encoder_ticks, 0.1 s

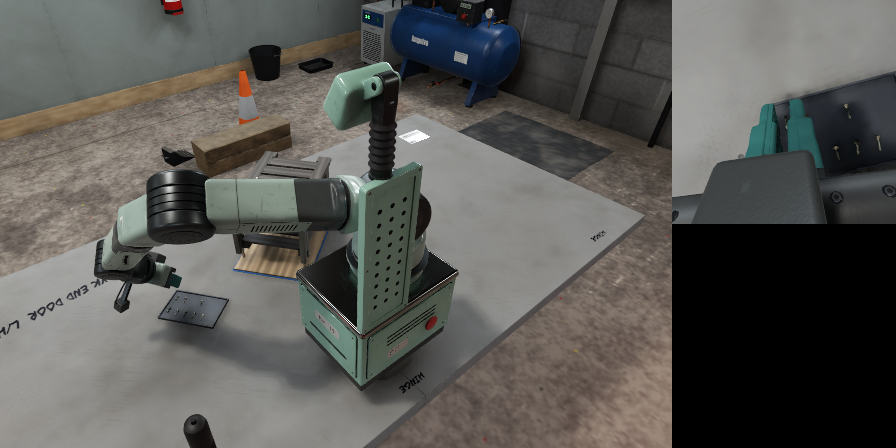R joints -74 72 -37 82 4 46 109, 419 294 830, 31 -49 -82, -84 -55 1, 12. Camera -491 473 1644, 63 -48 -61, -62 -79 -2
1208,2867,1622,2981,2098,2571,3286,12

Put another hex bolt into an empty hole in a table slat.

1209,2907,1626,2951,2104,2568,3306,12
